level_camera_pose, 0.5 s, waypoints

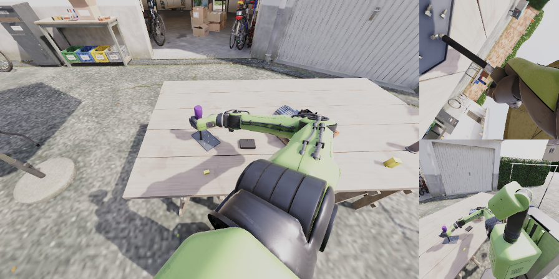R -80 473 543, -64 13 76, -75 13 -65, 0, tips 18 61 119, 15 66 125, 6 41 75, -9 36 68. Base. Head -48 50. Camera 601, 0 77 64, 100 0 0
R480618386436513576425513435000t500500500i500500500m500500500r500500500 B500500500 E500500

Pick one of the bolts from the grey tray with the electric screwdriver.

R480619386438513577424512436000t501518489i506468485m500500497r500502495
